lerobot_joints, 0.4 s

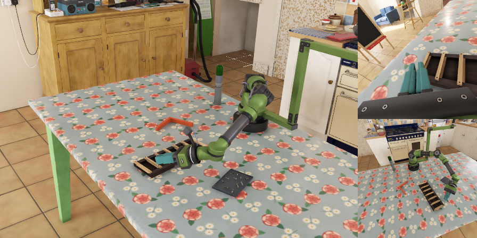R joints -52 76 -46 58 -50 67 -82, 607 130 79, 57 -75 -33, -81 -57 -11, 6. Camera 1245 1129 814, -53 -73 -43, -82 58 2
{"j1.pos": -52.2, "j2.pos": 75.8, "j3.pos": -46.1, "j4.pos": 58.3, "j5.pos": -50.2, "j6.pos": 66.5, "j7.pos": -82.1, "grip.pos": 7}

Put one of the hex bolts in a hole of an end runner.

{"j1.pos": -49.0, "j2.pos": 84.6, "j3.pos": -49.0, "j4.pos": 51.2, "j5.pos": -54.4, "j6.pos": 68.5, "j7.pos": -84.0, "grip.pos": 0}
